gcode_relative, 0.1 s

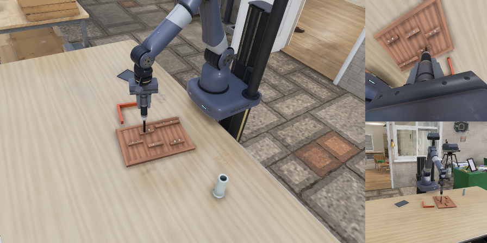R 478 48 940, 0 1 -100, 94 -34 0, 30. Base. Camera 844 817 1641, -44 -59 -68, -84 54 8

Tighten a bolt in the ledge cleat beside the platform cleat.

G91 G1 X0.0 Y0.0 Z0.0 A0.0 B0.0 C0.0 S0.8
